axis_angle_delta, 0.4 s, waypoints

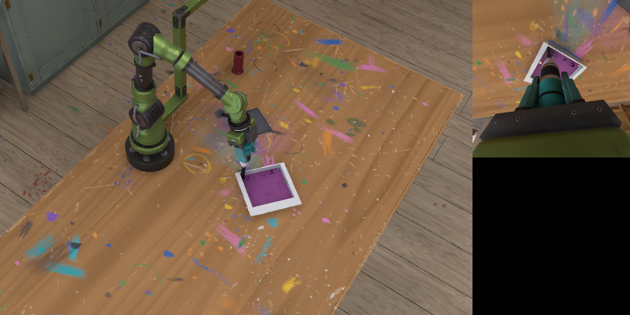R 332 86 169, 26 2 -97, -5 100 1, 41. Camera 841 -889 1657, -29 51 -81, 83 56 6

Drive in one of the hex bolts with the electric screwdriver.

position: 0.0 -0.1 0.0; rotation: 0.01 0.04 -1.00 12.4; gripper: 3.1
